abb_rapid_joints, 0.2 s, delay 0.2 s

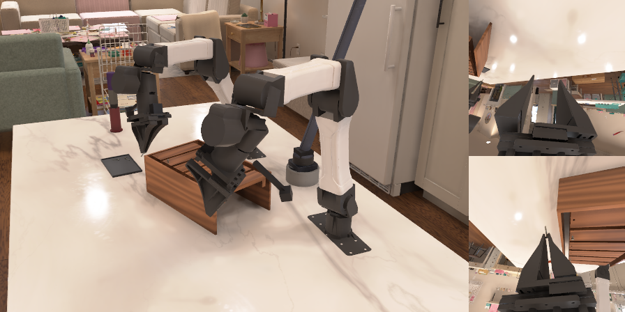R joints 29 35 52 78 71 -80, 466 -62 910, 6 41 -91, -93 -31 -20, 6. L joints -24 10 78 74 58 -59, 415 396 957, 46 -38 -80, 65 76 0, 45. Camera 699 1231 1443, -33 -86 -40, -93 36 0
T_ROB_R: MoveAbsJ [28.6,35.1,52.2,77.8,70.8,-79.7], vmax, fine, tool0;
T_ROB_R: g_MoveTo 6.1;
T_ROB_L: MoveAbsJ [-24.3,10.4,78.3,73.5,57.7,-59.5], vmax, fine, tool0;
T_ROB_L: g_MoveTo 45.4;

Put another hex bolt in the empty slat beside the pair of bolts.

T_ROB_R: MoveAbsJ [33.7,36.1,47.2,78.1,55.3,-72.4], vmax, fine, tool0;
T_ROB_R: g_MoveTo 1.5;
